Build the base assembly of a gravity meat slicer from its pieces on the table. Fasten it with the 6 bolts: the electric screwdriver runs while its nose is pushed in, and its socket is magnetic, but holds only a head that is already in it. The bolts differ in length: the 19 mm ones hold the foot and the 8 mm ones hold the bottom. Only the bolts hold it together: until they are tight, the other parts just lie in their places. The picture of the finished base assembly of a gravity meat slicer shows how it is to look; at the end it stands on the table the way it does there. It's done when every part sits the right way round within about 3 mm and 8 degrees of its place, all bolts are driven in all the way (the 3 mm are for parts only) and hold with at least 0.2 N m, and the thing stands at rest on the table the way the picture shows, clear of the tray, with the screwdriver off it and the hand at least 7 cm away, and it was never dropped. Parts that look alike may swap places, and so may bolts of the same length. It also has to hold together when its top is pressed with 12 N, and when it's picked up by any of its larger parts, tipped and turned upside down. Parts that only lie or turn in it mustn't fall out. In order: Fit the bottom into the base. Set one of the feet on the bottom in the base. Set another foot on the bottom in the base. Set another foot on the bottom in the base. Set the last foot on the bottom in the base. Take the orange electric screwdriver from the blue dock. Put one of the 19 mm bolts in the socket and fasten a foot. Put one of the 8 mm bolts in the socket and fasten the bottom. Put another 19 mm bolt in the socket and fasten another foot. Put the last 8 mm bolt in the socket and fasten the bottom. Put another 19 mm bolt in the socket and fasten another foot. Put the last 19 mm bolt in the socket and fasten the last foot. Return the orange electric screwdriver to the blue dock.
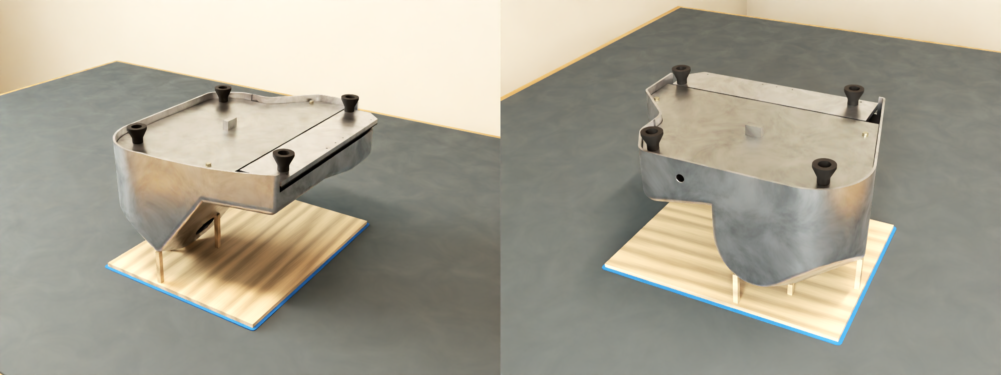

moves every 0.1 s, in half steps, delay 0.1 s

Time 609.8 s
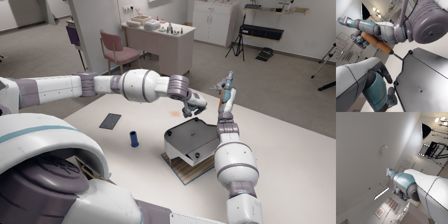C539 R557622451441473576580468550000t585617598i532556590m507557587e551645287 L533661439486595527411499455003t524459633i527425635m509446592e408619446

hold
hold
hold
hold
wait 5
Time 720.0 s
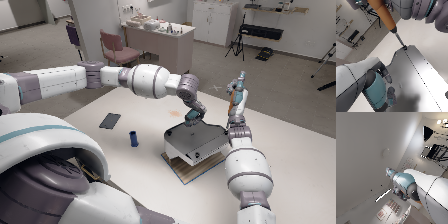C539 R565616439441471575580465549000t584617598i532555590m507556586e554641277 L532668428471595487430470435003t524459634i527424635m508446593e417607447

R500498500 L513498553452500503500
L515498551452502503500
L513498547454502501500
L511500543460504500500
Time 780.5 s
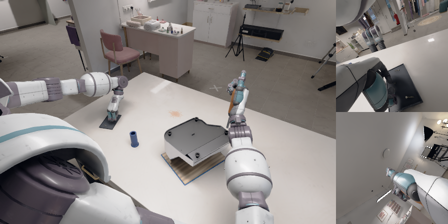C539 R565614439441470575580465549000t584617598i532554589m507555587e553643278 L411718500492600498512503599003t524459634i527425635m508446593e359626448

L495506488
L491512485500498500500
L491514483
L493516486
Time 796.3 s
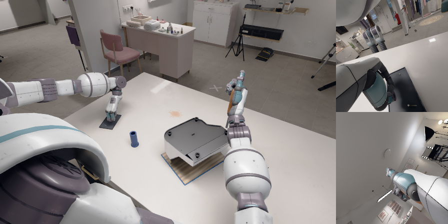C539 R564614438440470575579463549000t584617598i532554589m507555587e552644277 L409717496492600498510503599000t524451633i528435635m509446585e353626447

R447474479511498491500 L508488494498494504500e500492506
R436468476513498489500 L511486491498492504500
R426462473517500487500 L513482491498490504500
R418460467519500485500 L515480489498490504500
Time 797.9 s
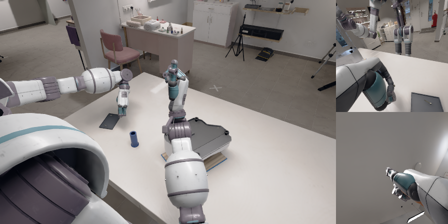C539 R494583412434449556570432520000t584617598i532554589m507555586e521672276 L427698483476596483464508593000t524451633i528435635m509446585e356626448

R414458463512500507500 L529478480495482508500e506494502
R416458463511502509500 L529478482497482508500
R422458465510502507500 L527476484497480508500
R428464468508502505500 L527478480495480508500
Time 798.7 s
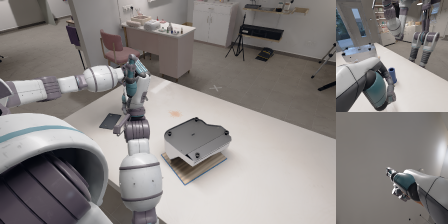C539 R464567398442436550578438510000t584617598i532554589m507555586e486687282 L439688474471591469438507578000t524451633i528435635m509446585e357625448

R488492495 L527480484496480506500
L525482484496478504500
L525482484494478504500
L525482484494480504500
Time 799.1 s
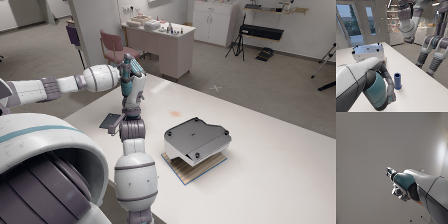C539 R462566397443434549579439509000t584617598i532554589m507555586e482687283 L445684471472588462426506568000t524451633i528435635m509446585e356626447

L525482484494480504500
L525480484494478502500
L525480484494478502500e486498499
L525480482494480502500
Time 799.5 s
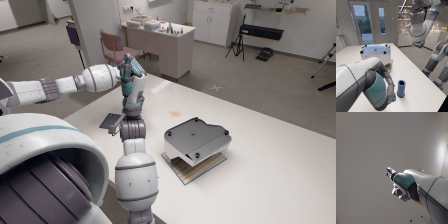C539 R462566397443434549579439509000t584617598i532554589m507555586e482687283 L451680467476585454417506555000t524451633i528435635m509446585e355627447

L525480482492480502500
L523482483492480502500
L523480483492480502500
L525478482492478500500
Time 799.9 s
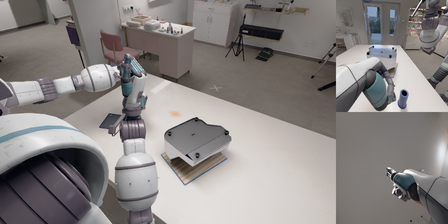C539 R462566397443434549579439509000t584617598i532554589m507555586e482687283 L457675463481582447409506542000t524451633i528435635m509446585e352627446

L525478482492478500500
L525480480490480503500
L525478478490480501500
L527478478490480501500
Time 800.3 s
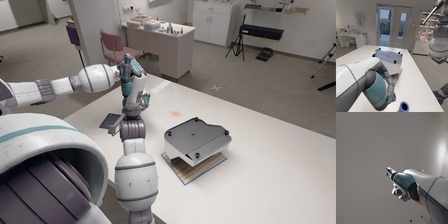C539 R462566397443434549578439509000t584617598i532554589m507555586e482687283 L463670459488578439404506527000t524451633i528435635m509446585e350628445

L525478480490480501500
L523480479490480501500e482500495
L523480479490480501500
L523478479490480501500
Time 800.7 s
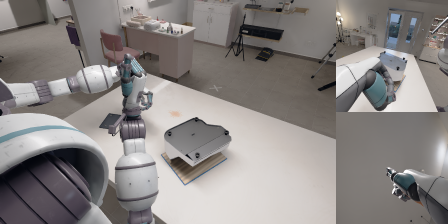C539 R462566397443434549578439509000t584617598i532554589m507555586e482687283 L468666454497574432401507512000t524451633i528435635m509446585e347629444

L525478476490480501500
L525478478492480500500
L523478481492480500500
L521478481490480501500
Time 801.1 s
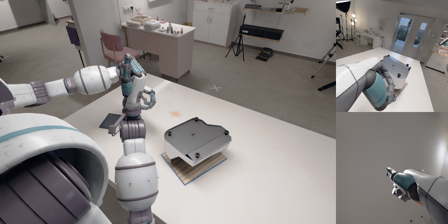C539 R462566397443434549578439509000t584617598i532554589m507555586e482687283 L474660449506569428400506497000t524451633i528435635m509446585e343629443

L521480481492482500500
L521482483494484500500t501497499
L517484485494486500500
L515486487494488500500
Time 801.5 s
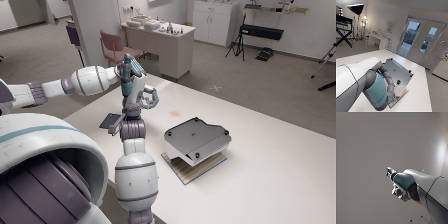C539 R462566397443434549578439509000t584617598i532554589m507555586e482687283 L479656445515565425401504484000t524451633i528435635m509446585e341630442

L511490489494490500500
L509492491496492500500
L506496494498494500500
L504496496498496500500
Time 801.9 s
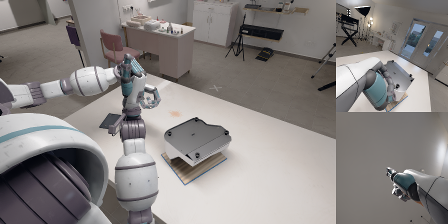C539 R462566397443434549579439509000t584617598i532554589m507555586e482687283 L482654443520562424403503478000t524451633i528435635m509446585e339630441

hold
hold
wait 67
Lt500498498
hold
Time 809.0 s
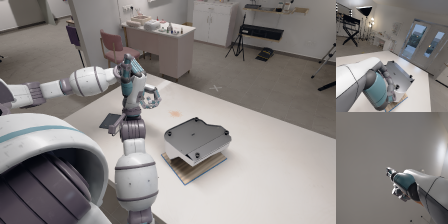C539 R462566397443434549579439509000t584617598i532554589m507555586e482687283 L482654443520562424403503476000t524451633i528435635m509446585e339630441

hold
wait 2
R500500500
R500504504500498498500
R500512508500496496500
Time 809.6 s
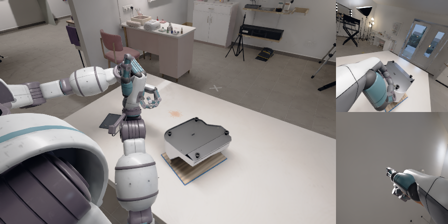C539 R462566397443434549578439509000t584617598i532554589m507555586e482687283 L482654443520562424403503476000t524451633i528436635m509446585e339630441

R501522516500492494500
R499534524500490492500
R498544532499488488500
R498550536497484486500
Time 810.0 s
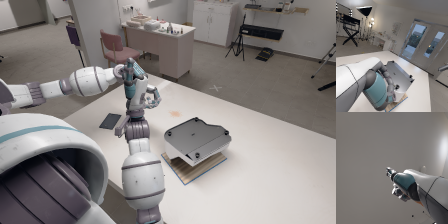C539 R461573401437437546575436514000t584617598i532554589m507555586e491685283 L482654443520562424403503476000t524451633i528436635m509446585e339630441

R498552538497482486500
R500554538497484486500
R500554538497484486500
R500552536497484486500
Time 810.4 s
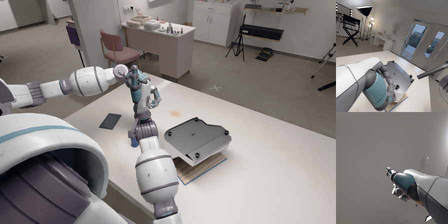C539 R461585409427443539567430524000t584617598i532553589m507555586e508679285 L482654443520562424403503476000t524451633i528436635m509446585e339630441

R500546534497486488500
R500540530497490490500
R499532522498494492500
R499520516500496494500
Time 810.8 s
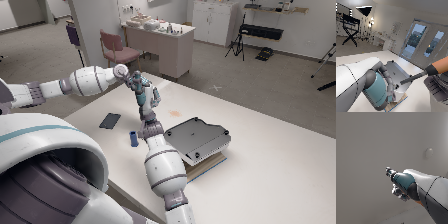C539 R461595416420449532560426530000t584617598i532553589m507555586e518673290 L482654443520562424403503476000t524451633i528436635m509446585e339630441

R499512510
R498506506
L500498500
R500498500 Le498494504
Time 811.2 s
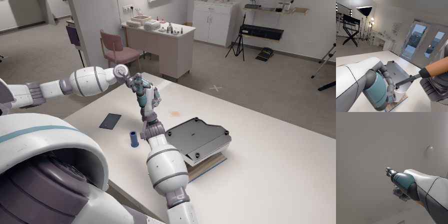C539 R461598418419450531559425531000t584617598i532553589m507555586e520672292 L482654443520562424403503476000t524451633i528436635m509446585e339630441

hold
hold
L500500500
hold
hold
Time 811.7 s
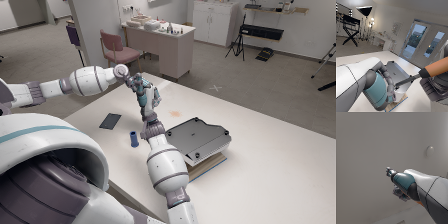C539 R461598418419450531559425531000t584617598i532553589m507555586e520672292 L482653443520562424403503476000t524451633i528436635m509446585e339629442

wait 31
L500500498500498500500
L498498498498496500500
L498498498496496502500
L498498498498496502500
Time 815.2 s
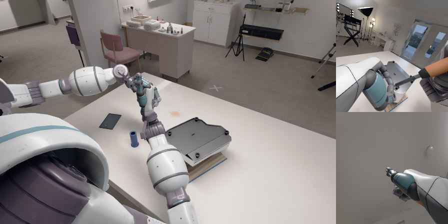C539 R461598418419450531558425531000t584617598i532553589m507555586e520672292 L482653442522561424403503475000t524451633i528436635m509446585e338629441

L500498498
L500498498
L500498496
hold
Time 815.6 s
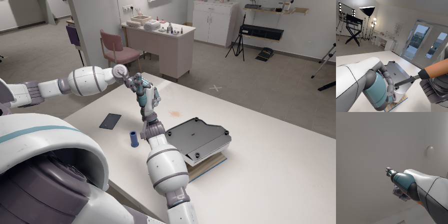C539 R461598418419450531558425531000t584617598i532553589m507555586e520672292 L482653442522561424404502473000t524451633i528436635m509446585e337628441

L500496498
hold
hold
L500498498
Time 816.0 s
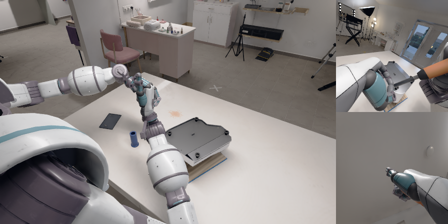C539 R461598418419450531558425531000t584617598i532553589m507555586e520672292 L482652442522561424404502473000t524451633i528436635m509446585e337628441

hold
hold
Lt501497499
hold
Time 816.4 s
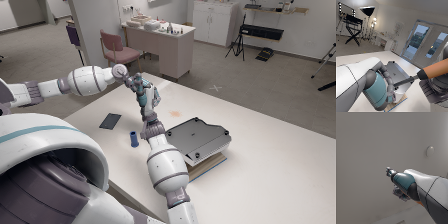C539 R461598418419450531558425531000t584617598i532553589m507555586e520672292 L482652442522561424404502473000t524451633i528435635m509446585e337628441

L500498500
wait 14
Lt501498499
L500502500m500500501
L500504502
L500506502t501499499m500500502
Rm500502495 L500508504
